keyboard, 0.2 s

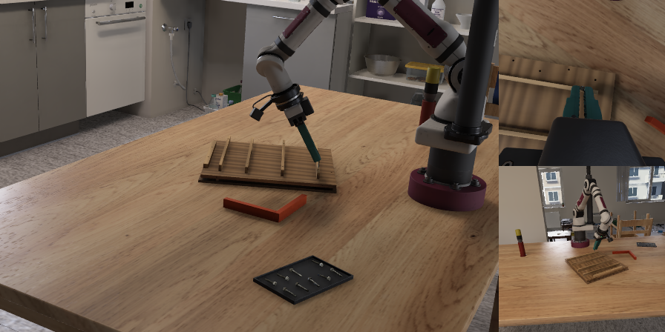R 185 499 1557, 49 87 0, 1 -1 -100, 6. Camera 567, 2 32 95, 100 -6 0

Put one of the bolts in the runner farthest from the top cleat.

> f5 x2
